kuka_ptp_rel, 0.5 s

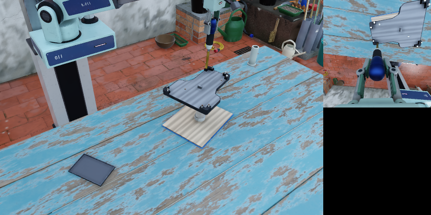R joints -41 108 131 131 1 -109 30, 567 447 387, -2 -1 -100, 18 -98 0, 34. Torso joints 665. Base. Camera 1347 -303 878, -64 42 -65, 55 83 0

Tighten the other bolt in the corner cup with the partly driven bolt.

GRIP(0.1)
